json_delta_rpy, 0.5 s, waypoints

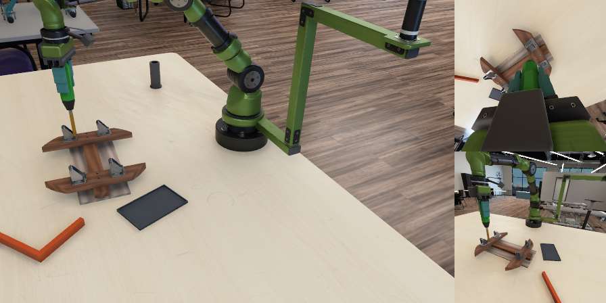R 484 -134 215, 0 0 -100, -50 -87 0, 34. Camera 602 977 674, -42 -74 -54, -88 47 3

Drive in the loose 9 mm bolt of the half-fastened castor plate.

{"arm": {"position": {"x": -1.0, "y": 0.9, "z": -3.3}, "grip": 0.00}}
